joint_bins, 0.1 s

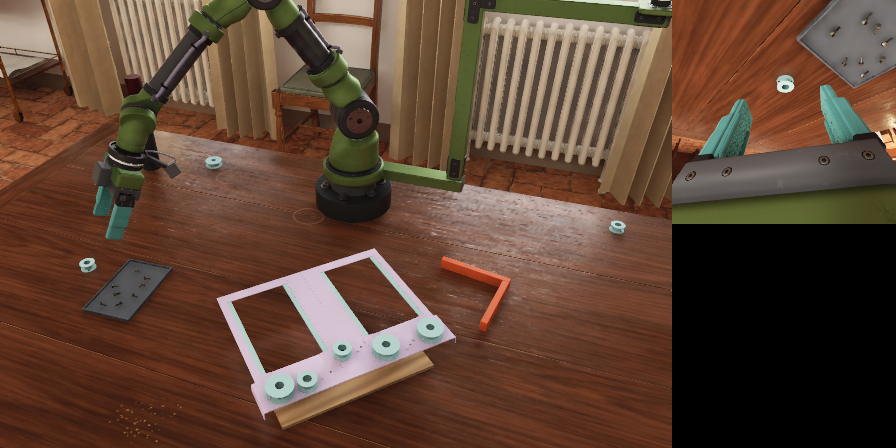R joints 55 28 9 106 -8 23 -16, 351 -372 851, 34 -30 -89, 59 81 -4, 77. Camera 1028 359 1478, -76 -30 -58, -35 93 -1

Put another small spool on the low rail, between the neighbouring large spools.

128 134 130 115 119 146 113 201
